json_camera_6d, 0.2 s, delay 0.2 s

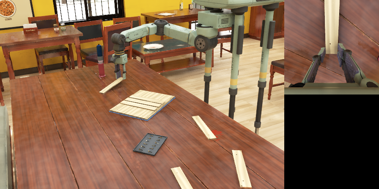R -137 -120 1947, 5 92 39, -83 -18 53, 35. Base. Camera 690, -5 -92 -39
{"arm": {"position": [-0.137, -0.120, 1.947], "rotation": [-0.554, 0.349, -0.756, -0.831, -0.181, 0.526], "gripper": 0.035}, "base": [0.000, 0.000, 0.000]}

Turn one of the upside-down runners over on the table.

{"arm": {"position": [-0.135, -0.100, 1.958], "rotation": [-0.552, 0.354, -0.755, -0.832, -0.181, 0.524], "gripper": 0.025}, "base": [0.000, 0.000, 0.000]}
